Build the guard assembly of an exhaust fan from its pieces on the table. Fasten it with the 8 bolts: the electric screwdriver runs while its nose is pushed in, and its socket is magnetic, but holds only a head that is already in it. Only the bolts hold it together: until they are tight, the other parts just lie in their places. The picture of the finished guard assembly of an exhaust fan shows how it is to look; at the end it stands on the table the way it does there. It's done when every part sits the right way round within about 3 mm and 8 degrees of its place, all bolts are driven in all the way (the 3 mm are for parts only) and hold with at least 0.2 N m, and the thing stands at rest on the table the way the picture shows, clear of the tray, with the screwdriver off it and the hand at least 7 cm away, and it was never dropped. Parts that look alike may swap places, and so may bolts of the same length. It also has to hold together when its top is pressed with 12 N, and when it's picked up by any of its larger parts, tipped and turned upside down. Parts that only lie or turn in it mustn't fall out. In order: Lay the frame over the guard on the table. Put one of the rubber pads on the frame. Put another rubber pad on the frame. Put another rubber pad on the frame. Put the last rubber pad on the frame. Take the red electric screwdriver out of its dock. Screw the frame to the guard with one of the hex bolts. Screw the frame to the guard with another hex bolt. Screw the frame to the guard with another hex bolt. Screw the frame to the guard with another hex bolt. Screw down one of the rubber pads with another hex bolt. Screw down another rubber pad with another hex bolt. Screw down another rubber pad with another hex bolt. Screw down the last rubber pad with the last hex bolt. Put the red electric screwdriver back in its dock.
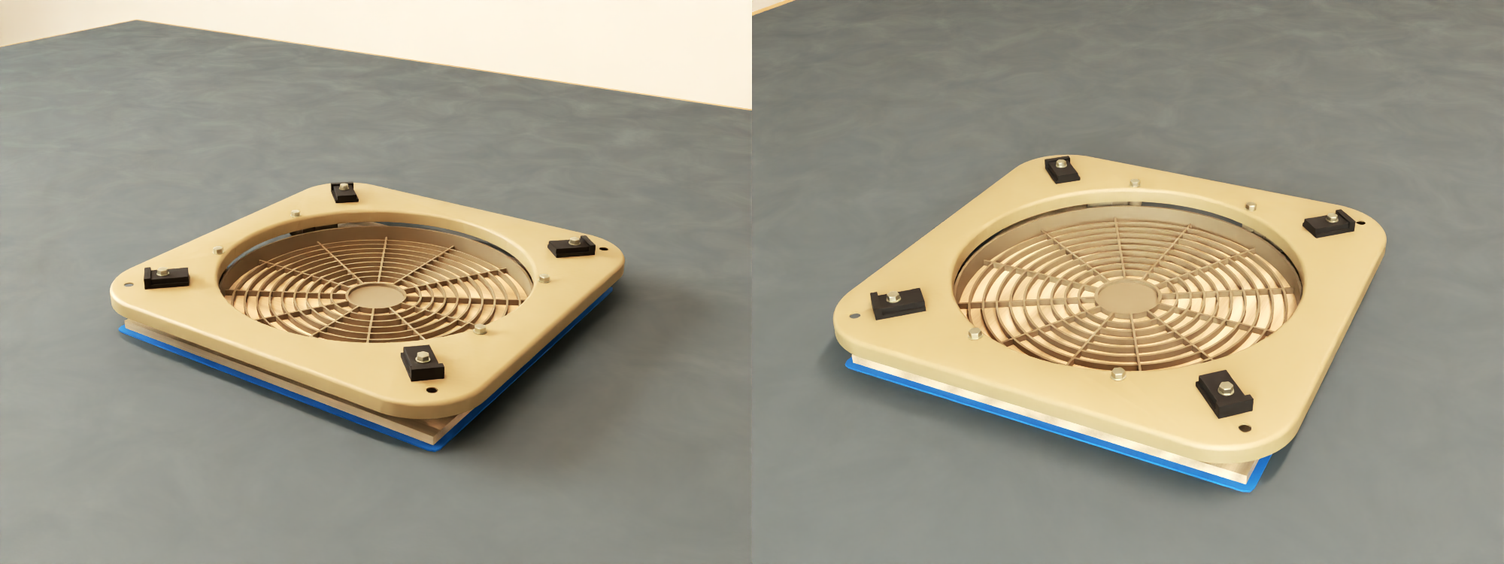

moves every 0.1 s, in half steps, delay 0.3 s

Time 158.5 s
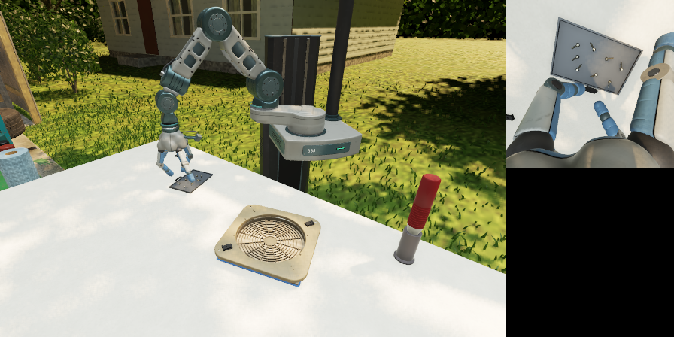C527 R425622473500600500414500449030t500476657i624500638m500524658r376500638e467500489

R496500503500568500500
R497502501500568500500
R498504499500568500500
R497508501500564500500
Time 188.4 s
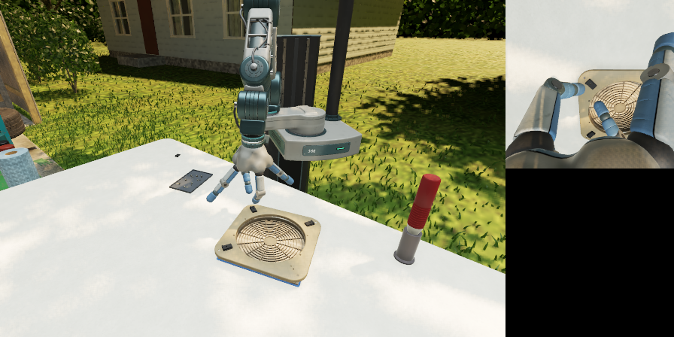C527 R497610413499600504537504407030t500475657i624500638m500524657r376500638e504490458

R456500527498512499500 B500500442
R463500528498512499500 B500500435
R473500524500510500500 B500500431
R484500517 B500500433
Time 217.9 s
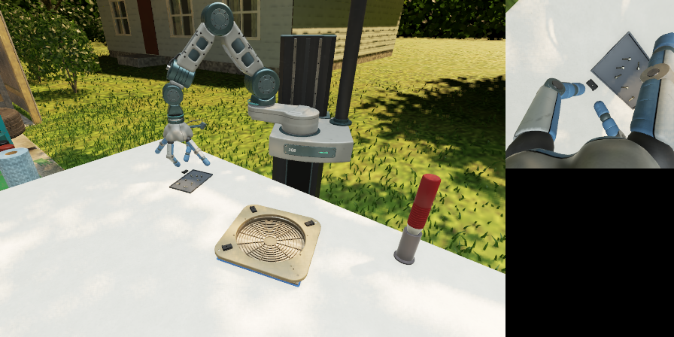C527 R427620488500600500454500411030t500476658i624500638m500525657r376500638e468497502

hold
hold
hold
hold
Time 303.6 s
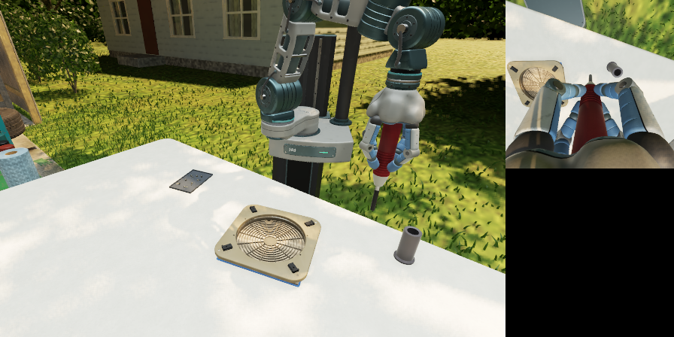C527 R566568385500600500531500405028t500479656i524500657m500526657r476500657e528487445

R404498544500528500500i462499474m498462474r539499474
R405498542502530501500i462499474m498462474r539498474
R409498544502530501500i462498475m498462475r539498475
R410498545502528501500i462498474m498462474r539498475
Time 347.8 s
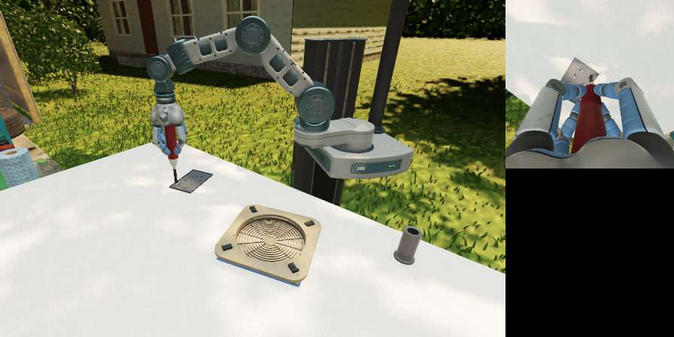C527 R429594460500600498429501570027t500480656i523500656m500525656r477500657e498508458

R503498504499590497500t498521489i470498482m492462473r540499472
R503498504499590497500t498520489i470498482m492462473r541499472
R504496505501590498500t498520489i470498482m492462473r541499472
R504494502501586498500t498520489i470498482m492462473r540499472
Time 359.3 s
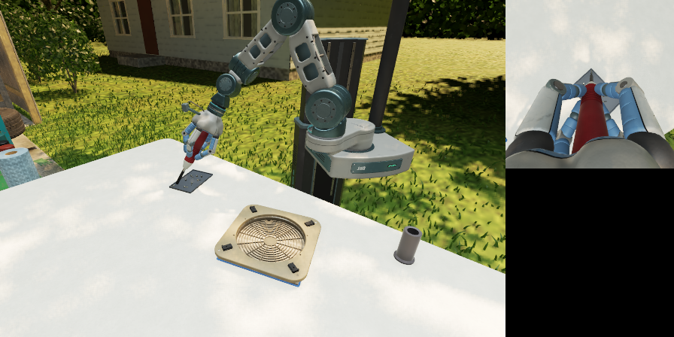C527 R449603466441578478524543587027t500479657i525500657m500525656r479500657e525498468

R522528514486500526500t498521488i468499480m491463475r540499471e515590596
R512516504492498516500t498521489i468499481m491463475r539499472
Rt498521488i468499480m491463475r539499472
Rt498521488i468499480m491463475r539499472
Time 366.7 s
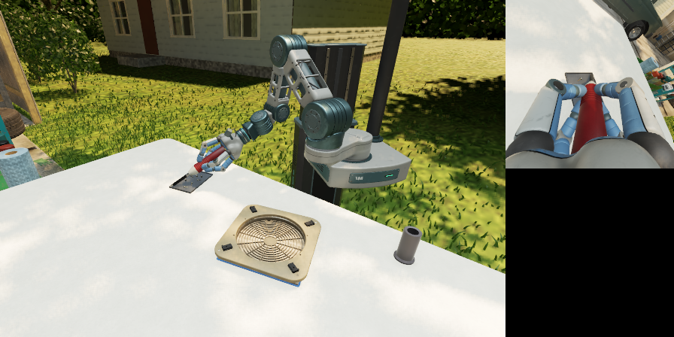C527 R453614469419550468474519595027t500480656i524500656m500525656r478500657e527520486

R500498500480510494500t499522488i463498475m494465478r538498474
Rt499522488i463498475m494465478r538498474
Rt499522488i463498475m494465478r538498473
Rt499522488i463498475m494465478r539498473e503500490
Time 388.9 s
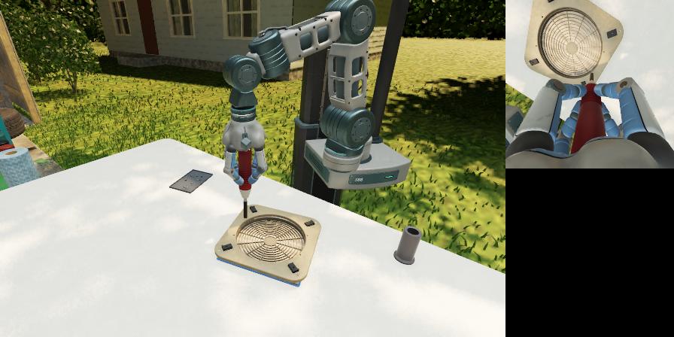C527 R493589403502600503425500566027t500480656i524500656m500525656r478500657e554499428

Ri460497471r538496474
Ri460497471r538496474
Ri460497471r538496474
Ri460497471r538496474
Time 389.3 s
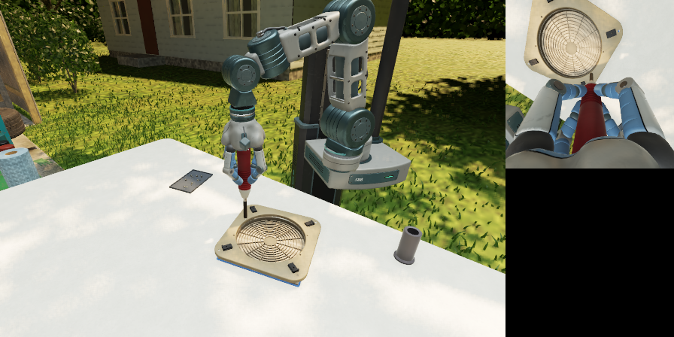C527 R493589403502600503425500566027t500480656i524500656m500525656r478500657e553499428

Ri460497471r538496474e507502490
Ri460497471r538496474
R502502501i460497471r538496474
R499506502i460497471r538496474
R500510500i460497471r538496474
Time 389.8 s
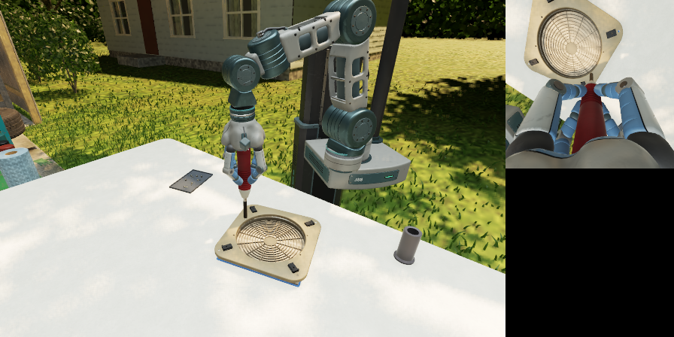C527 R493589403502600503425500566027t500480656i524500656m500525656r478500657e554500427

Ri460497471r538496474
R500506500i460497471r538496474
Ri460497471r538496474
R500506500i460497471r538496474
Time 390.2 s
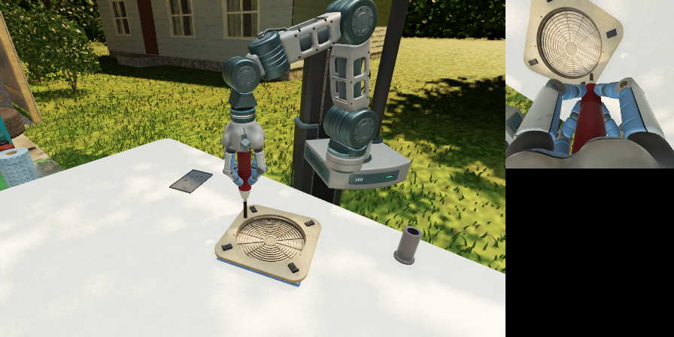C527 R493590403502600503425500566027t500480656i524500656m500525656r478500657e554500427

Ri460497471r538496474
R500506500i460497471r538496474
R500506500i460497471r538496474
Ri460497471r538496474
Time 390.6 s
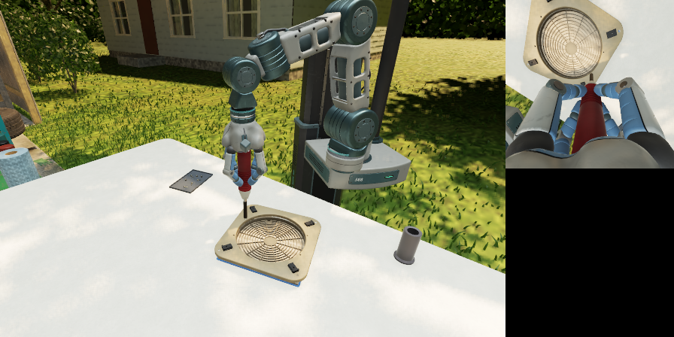C527 R493590403502600503425500566027t500480656i524500656m500525656r478500657e554500427

R500506500i460497471r538496474
Ri460497471r538496474
R500506500i460497471r538496474
Ri460497471r538496474
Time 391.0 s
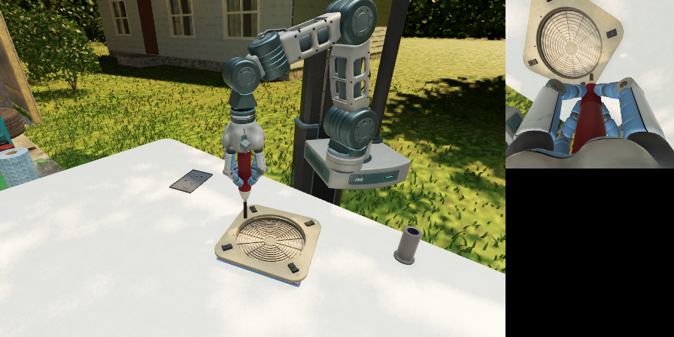C527 R493590403502600503425500566027t500480656i524500656m500525656r478500657e554500427

R500508500i460497471r538496474
Ri460497471r538496474
Ri460497471r538496474
Ri460497471r538496474
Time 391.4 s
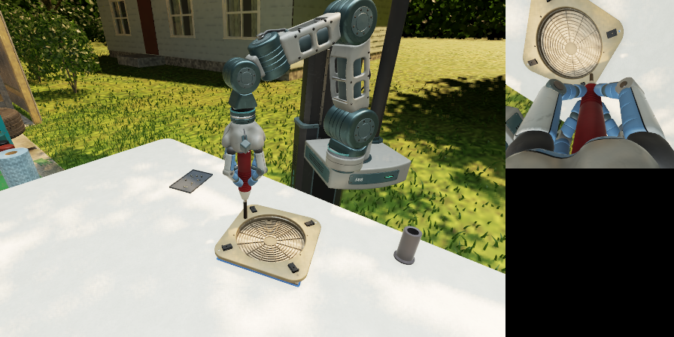C527 R493591403502600503425500566027t500480656i524500656m500525656r478500657e554500427

Ri460497471r538496474
Ri460497471r538496474
Ri460497471r538496474
Rt500521488i460497471r538496474
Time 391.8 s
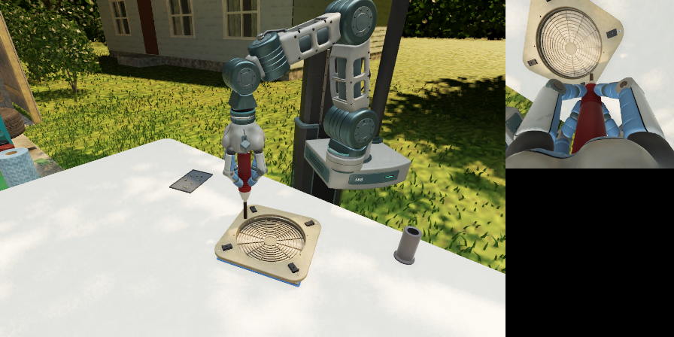C527 R493591403502600503425500566027t500480656i524500656m500525656r478500657e553500427

R500508500i460497471r538496474
Ri460497471r538496474
R502506501i460497471r538496474
Ri460497471r538496474
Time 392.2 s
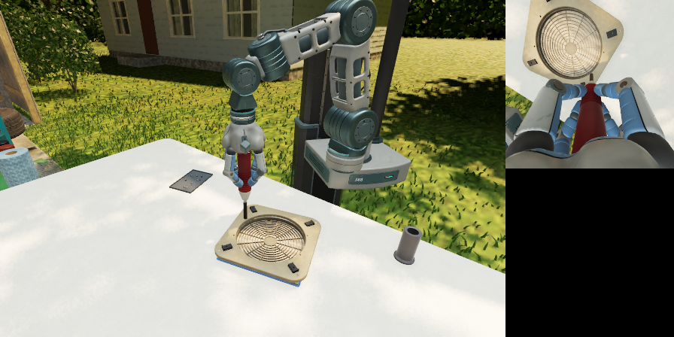C527 R493591403502600503425500566027t500480656i524500656m500525656r478500657e553500427

Ri460497471r538496474
R500506500500500500500i460497471r538496474
R500508500i460497471r538496474
Ri460497471r538496474
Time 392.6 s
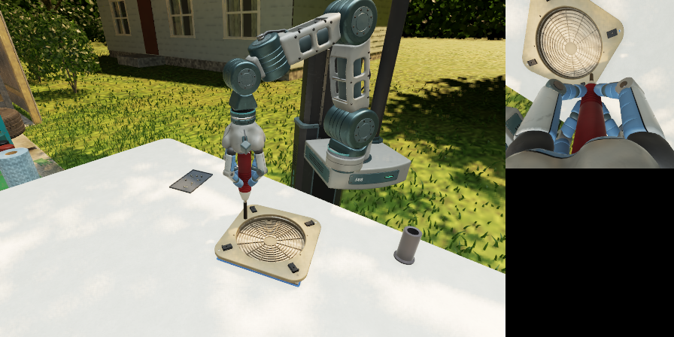C527 R493591403502600503425500566026t500480656i524500656m500525656r478500657e554500427

Ri460497471r538496474
Ri460497471r538496474
Ri460497471r538496474
Ri460497471r538496474
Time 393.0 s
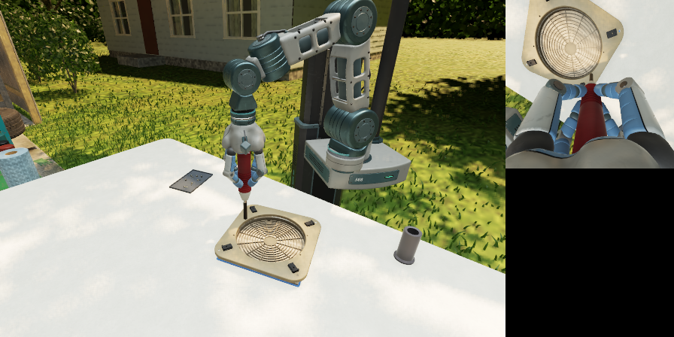C527 R493591403502600503425499566026t500480656i524500656m500525656r478500657e553500427

Ri460497471r538496474
Ri460497471r538496474
Ri460497471r538496474
Ri460497471r538496474
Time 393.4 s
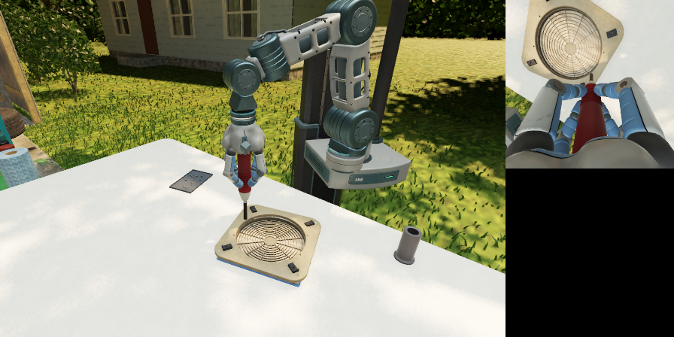C527 R493591403502600503425499566026t500480656i524500656m500525656r478500657e553500427

Ri460497471r538496474e503502490
Ri460497471r538496474
Ri460497471r538496474
Ri460497471r538496474
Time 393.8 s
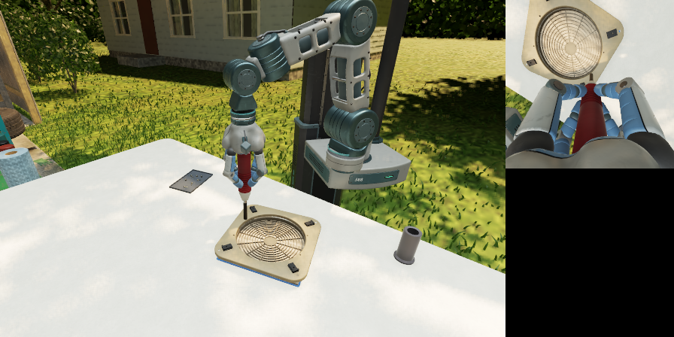C527 R492591403502600503424500566027t500480656i524500656m500525656r478500657e554500426

R500508500i460497471m501465478r538496474
Ri460497471m501465478r538496474
Ri460497471m501465478r538496474
Ri460497471m501465478r538496474
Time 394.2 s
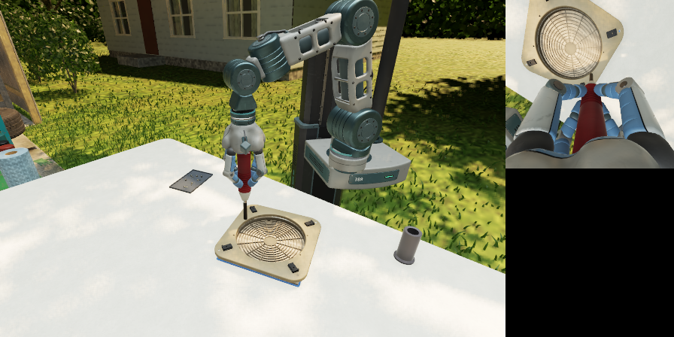C527 R493591403502600503425499566027t500480656i524500656m500525656r478500657e554500425

Ri460497471m501465478r538496474
Ri460497471m501465478r538496474
Ri460497471m501465478r538496474
Ri460497471m501465478r538496474
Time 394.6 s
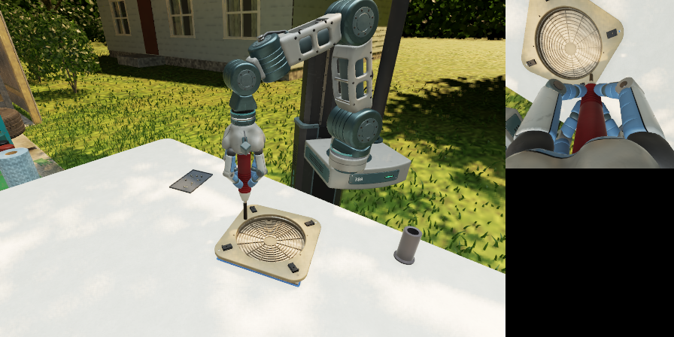C527 R493592403502600503425499566027t500480656i524500656m500525656r478500657e554500425

R501508503i460497471m501465478r538496474
Ri460497471m501465478r538496474
Ri460497471m501465478r538496474
R500508500i460497471m501465478r538496474
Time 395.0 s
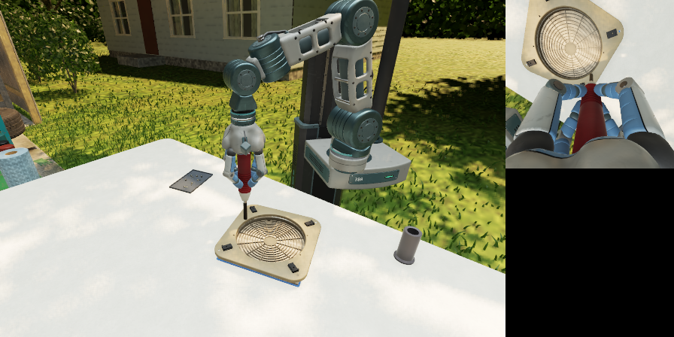C527 R493592403502600503424499566027t500480656i524500656m500525656r478500657e554500425

Ri460497471m501465478r538496474
Ri460497471m501465478r538496474
Ri460497471m501465478r538496474
Ri460497471m501465478r538496474
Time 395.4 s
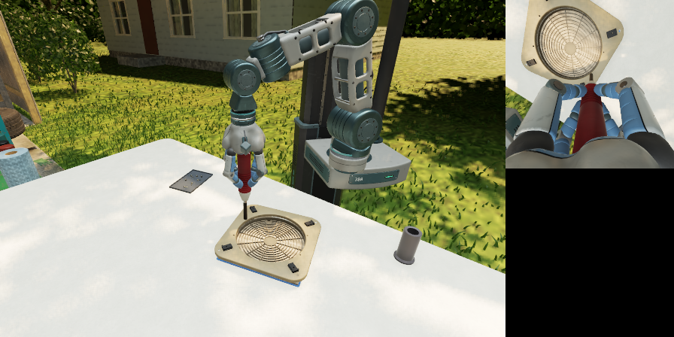C527 R492592403502600503424499566027t500480656i524500656m500525656r478500657e554500425

Ri460497472m501465478r538496474
Ri460497472m501465478r538496474
Ri460497471m501465478r538496474
Ri460497471m501465478r538496474
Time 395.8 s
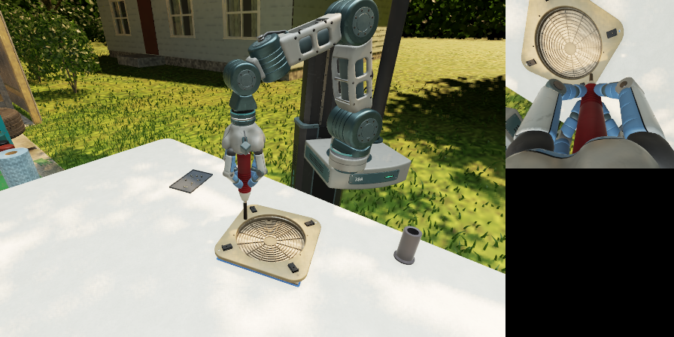C527 R492592403502600503424499566027t500480656i524500656m500525656r478500657e554500425

Ri460497471m501465478r538496474
Ri460497472m501465478r538496474
Ri460497472m501465478r538496474
Ri460497472m501465478r538496474
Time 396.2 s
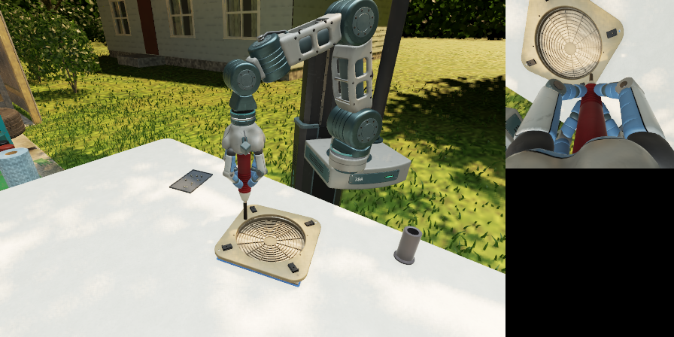C527 R492592403502600503424499566027t500480656i524500656m500525656r478500657e554500425

Ri460497472m501465478r538496474
Ri460497472m501465478r538496474
Ri460497472m501465478r538496474
Ri460497472m501465478r538496474
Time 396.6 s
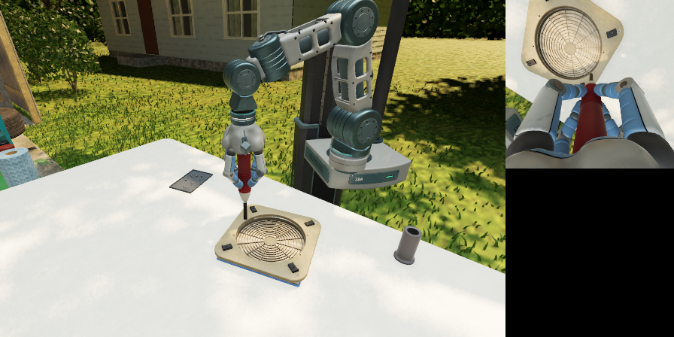C527 R492592403502600503424499566027t500480656i524500656m500525656r478500657e554500425

Ri460497472m501465478r538496474
Rt501521489i460497472m501465478r538496474
Ri460497472m501465478r538496474
Ri460497472m501465478r538496474
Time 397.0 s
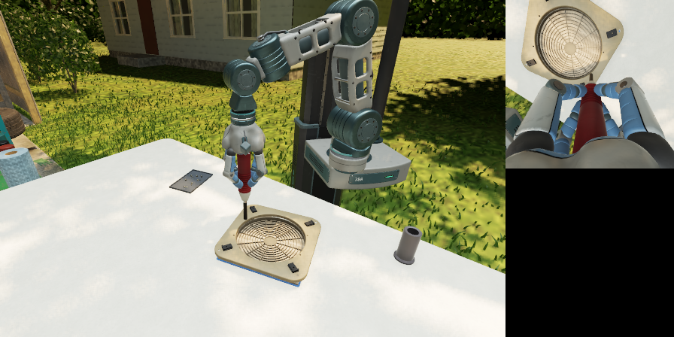C527 R492592403502600503424499566027t500480656i524500656m500525656r478500657e554500425

Ri460497472m501465478r538496474
Ri460497472m501465478r538496474
Rt501521489i460497472m501465478r538496474
Rt501521489i460497472m501465478r538496474
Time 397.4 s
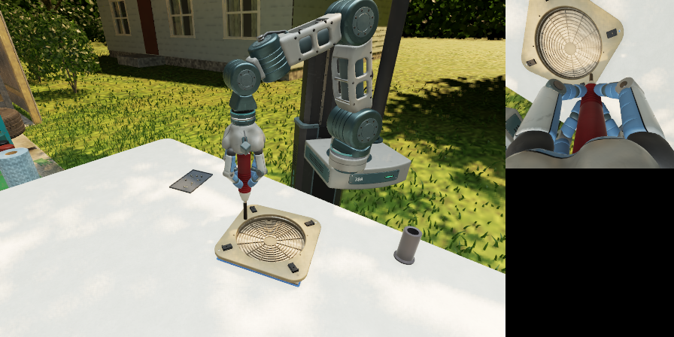C527 R492592403502600503424499566027t500480656i524500656m500525656r478500657e554500425

Rt501521489i460497472m501465478r538496474
Rt501521489i460497472m501465478r538496474
Rt501521489i460497472m501465478r538496474
Rt501521489i460497472m501465478r538496474
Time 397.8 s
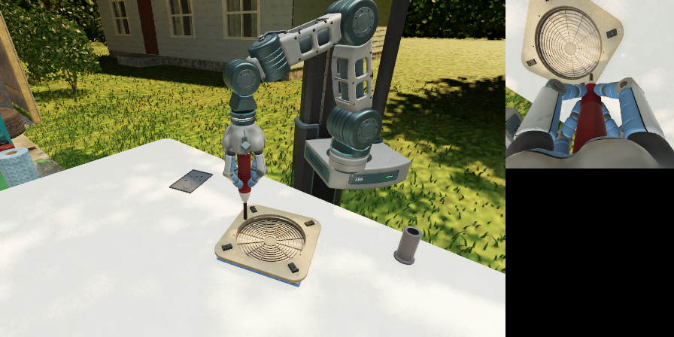C527 R492592403502600503424500566027t500480656i524500656m500525656r478500657e554500425

Rt501521489i460497472m501465478r538496474
Rt501521489i460497472m501465478r538496474
Rt501521489i460497472m501465478r538496474
Rt501521489i460497472m502465478r538496474
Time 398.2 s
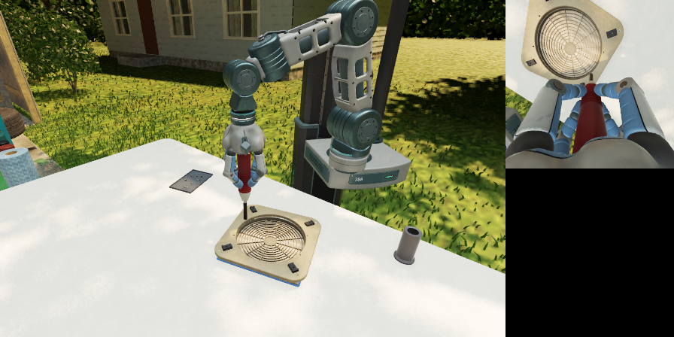C527 R492592403502600503424500566027t500480656i524500656m500525656r478500657e554500425

Rt501521489i460497472m502465478r538496474
Rt501521489i460497472m502465478r538496474
Rt501515493i466496478m502472484r531496480
Rt501509496i474496485m502480490r523496487
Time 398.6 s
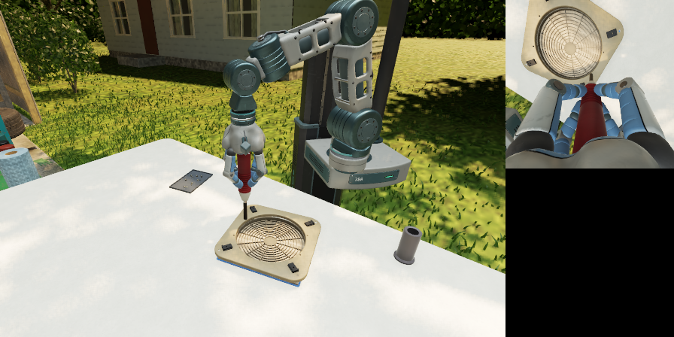C527 R492592403502600503424500566027t500480656i524500656m500525656r478500657e554500425

R500506500t500505498i482497491m502488495r516496492
Rt500504499i487498495m502492497r512495495
Rt500502499i490499496m502494498r509496496
R502508501t500502500i493499498m502496499r506497498
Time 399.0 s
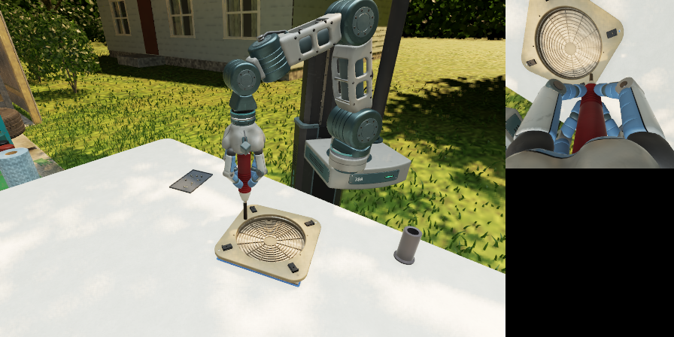C527 R492592403502600503424500566028t500479656i524500656m500526656r477500657e554500425

Rt500501500i495499498m502497499r505498498
R502506501i496499499m502498500r504498499
Rt500501500i497499499m501499500r503499499
Rm501499500r503499499
